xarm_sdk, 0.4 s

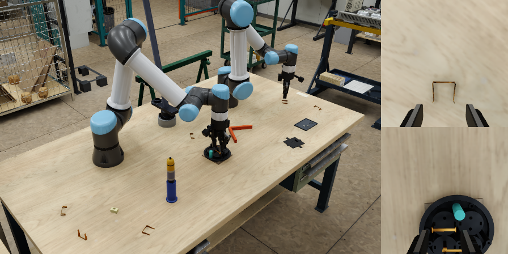R 422 -43 86, -1 0 -100, -100 4 1, 40. L 297 683 63, 0 -1 -100, 58 -81 0, 53. Camera 1393 -1133 1067, -62 59 -52, 69 73 0
right.set_servo_cartesian([421.8, -43.0, 85.6, 179.6, -0.3, -92.4])
right.set_gripper_position(402)
left.set_servo_cartesian([297.5, 683.2, 62.9, 179.7, 0.3, 35.6])
left.set_gripper_position(528)

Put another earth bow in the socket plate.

left.set_servo_cartesian([296.9, 685.2, 30.5, 179.6, 0.5, 34.7])
